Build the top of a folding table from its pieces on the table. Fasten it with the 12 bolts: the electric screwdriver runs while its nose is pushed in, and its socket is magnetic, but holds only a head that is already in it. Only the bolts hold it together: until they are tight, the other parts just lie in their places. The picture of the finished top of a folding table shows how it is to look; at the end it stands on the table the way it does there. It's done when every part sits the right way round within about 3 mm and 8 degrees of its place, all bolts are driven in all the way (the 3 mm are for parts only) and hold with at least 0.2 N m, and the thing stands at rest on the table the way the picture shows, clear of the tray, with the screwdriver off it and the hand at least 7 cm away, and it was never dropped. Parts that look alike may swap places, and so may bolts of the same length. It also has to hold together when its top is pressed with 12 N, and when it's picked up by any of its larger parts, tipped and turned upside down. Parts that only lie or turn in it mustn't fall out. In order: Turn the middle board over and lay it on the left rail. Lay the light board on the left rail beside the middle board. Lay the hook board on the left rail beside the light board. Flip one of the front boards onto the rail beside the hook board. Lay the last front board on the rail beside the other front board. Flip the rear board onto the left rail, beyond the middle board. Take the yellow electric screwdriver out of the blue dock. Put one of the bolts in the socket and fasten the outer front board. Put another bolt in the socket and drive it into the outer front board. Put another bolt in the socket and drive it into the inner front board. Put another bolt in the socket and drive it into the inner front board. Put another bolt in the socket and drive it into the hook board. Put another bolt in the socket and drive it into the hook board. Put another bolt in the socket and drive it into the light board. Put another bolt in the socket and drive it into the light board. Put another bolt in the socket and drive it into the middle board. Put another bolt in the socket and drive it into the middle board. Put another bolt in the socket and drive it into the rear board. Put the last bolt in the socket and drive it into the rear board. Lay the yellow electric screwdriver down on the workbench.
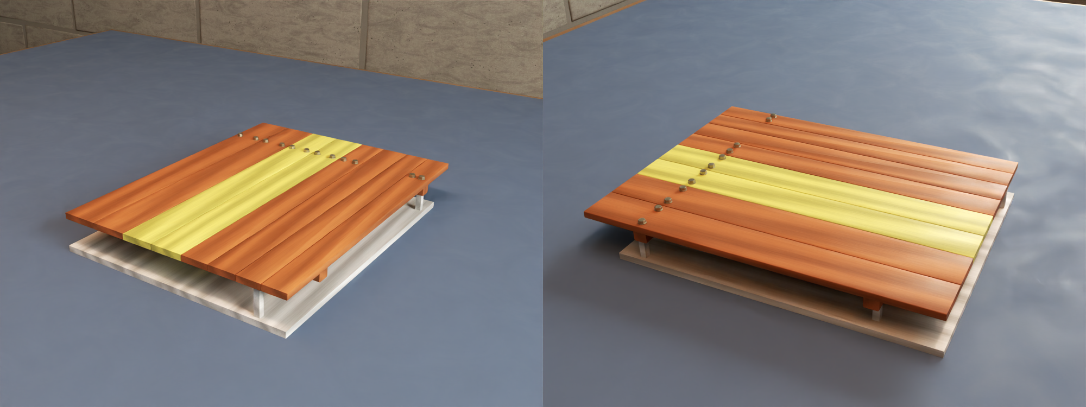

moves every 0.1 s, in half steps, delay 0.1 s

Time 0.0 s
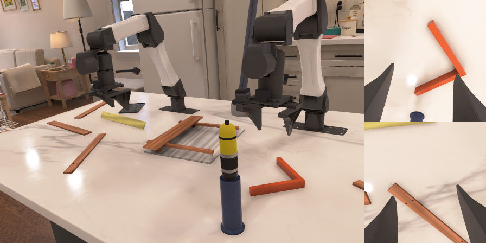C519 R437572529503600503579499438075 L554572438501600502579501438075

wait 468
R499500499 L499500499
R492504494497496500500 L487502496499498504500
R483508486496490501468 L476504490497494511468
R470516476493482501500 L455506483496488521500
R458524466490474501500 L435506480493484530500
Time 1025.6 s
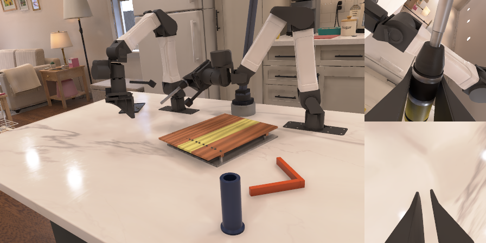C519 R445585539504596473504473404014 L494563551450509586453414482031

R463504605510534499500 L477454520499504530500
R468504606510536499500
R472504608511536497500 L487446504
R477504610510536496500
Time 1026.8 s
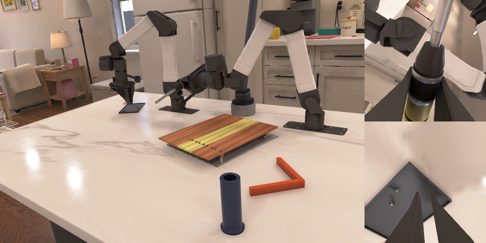C519 R434588602499600491433493426014 L491566555452509587457411486031

R516518555503518494500
R509520540501512496500
R506522523
R506520511
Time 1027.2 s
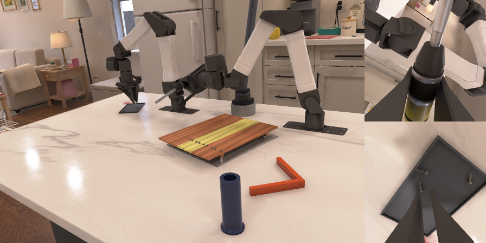C519 R436591613501600493424496436014 L491566555452509587457411486031

R506514506501500499500
hold
hold
hold
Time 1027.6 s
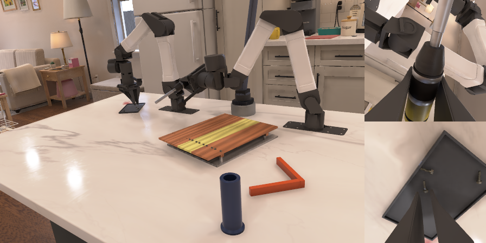C519 R437593614502600493423497436014 L491566555452509587457411486031

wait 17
R501506501
R500508500500500500500
R500512503
R500516503
R500516503
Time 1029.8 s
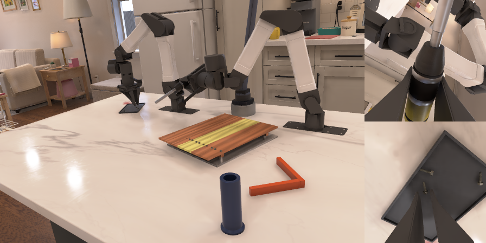C519 R437595614501600493423497436014 L491566555452509587457411486031

R501514501
R501510501
R501508501
hold
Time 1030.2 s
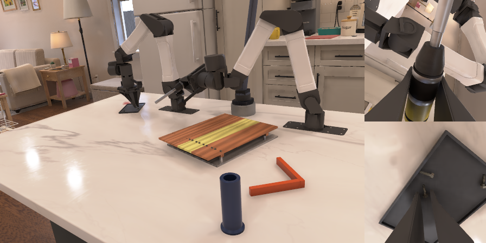C519 R437596614502600493423497436014 L491566555452509587457411486031

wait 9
R501506501
R501510501
R500510500
R500508500
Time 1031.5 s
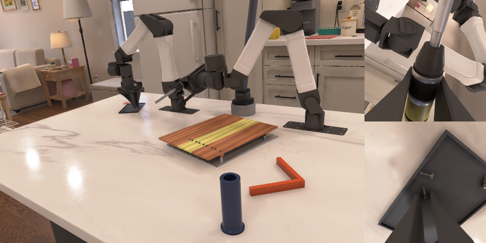C519 R437597614502600493423497436014 L491566555452509587457411486031

R500506503500500500497
R501506501500500500496
hold
R499508501500500500497
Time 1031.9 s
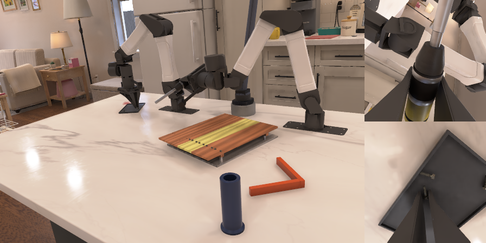C519 R437597614502600493423497436009 L491566555452509587457411486031

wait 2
R500506500
hold
R499508499500500500496
R499508499500500500497
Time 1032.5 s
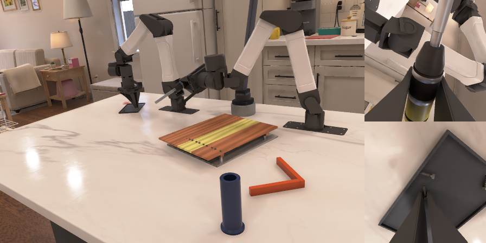C519 R437597614502600493423497436006 L491566555452509587457411486031

hold
R499506501500502500508
hold
hold
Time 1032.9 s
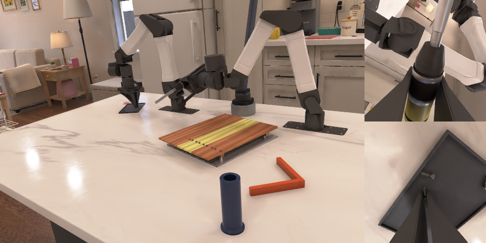C519 R437597615502600493423497437006 L491566555452509587457411486031

hold
R500508500500500500500
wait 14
R500506500
R499502501
R499498501
R499490501
R497484500500504500500
R494478494501508501500
R492478492501520501500
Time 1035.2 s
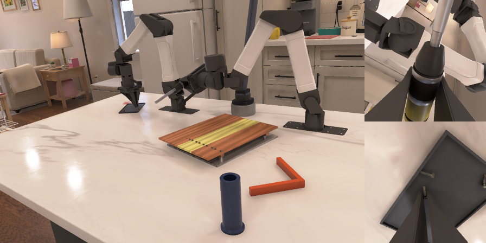C519 R437596614503600493422497437006 L491566555452509587457411486031

R487482484503528500500
R484490479501538499500
R483496475501544499500
R487502479500542497500
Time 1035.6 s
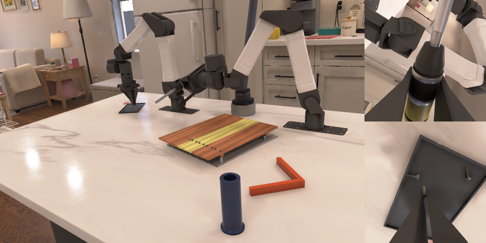C519 R434593611501600493410498456006 L491566555452509587457411486031

R491510480500534497500
R494514486500524497500
R496516490501514499500
R497514494
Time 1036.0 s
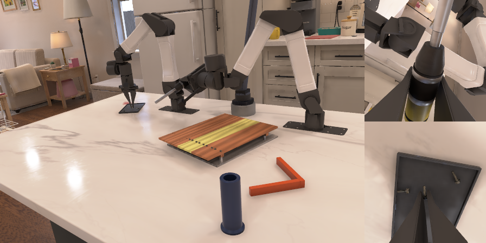C519 R432595608502600493403500476006 L491566555452509587457411486031

R501516496
R503514497
R501510499500500497500
hold
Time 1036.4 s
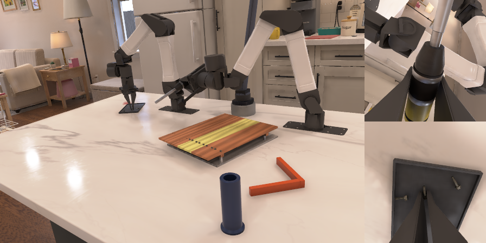C519 R432597607502600494403500477006 L491566555452509587457411486031

hold
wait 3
R500504500500502500514
R500504500500502500505
hold
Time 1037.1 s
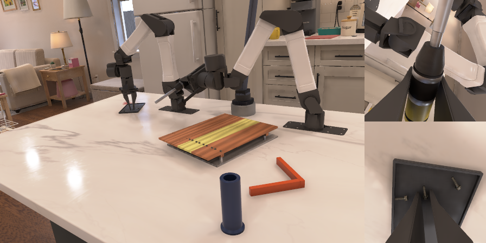C519 R432597607502600493403500478019 L491566555452509587457411486031

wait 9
R500502500
R500496500
R500488497
R500476494
R497470492
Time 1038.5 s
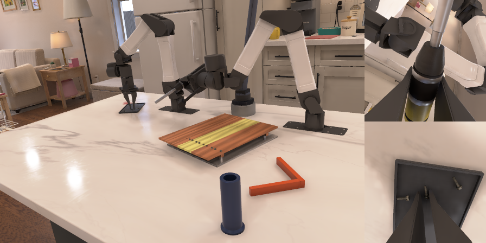C519 R433596606503600493403501477011 L491566555452509587457411486031

R497474489501500504500
R499484490500492503500
R499490496500474503500
R500494497499448504503
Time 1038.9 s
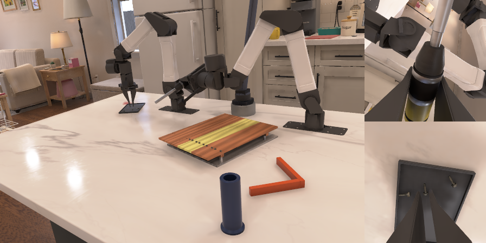C519 R433592605502600494404500474011 L491566555452509587457411486031

R500498497497424506500
R501500496499408504497
R500500497499402504500
R499498499497400506500
